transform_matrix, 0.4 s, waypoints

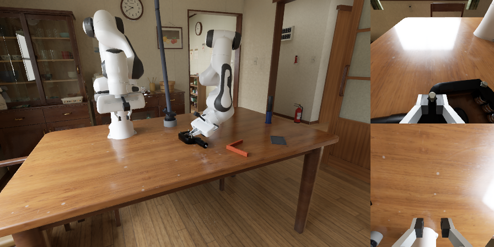R 470 -372 990, 0 1 -100, 10 -99 -1, 26. L 394 8 824, 0 -91 -41, -100 0 0, 11. Camera 1354 -440 1218, -88 37 -30, 39 92 -3
right matrix: 0.995 0.101 -0.003 0.470 0.101 -0.995 0.005 -0.372 -0.003 -0.006 -1.000 0.990; gripper: 0.026
left matrix: -0.001 -1.000 -0.002 0.394 -0.412 0.002 -0.911 0.008 0.911 0.000 -0.412 0.824; gripper: 0.011

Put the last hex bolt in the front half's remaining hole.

right matrix: 0.995 0.101 -0.003 0.470 0.101 -0.995 0.005 -0.371 -0.003 -0.006 -1.000 0.990
left matrix: -0.001 -1.000 -0.002 0.395 -0.412 0.002 -0.911 0.008 0.911 0.000 -0.412 0.823; gripper: 0.000
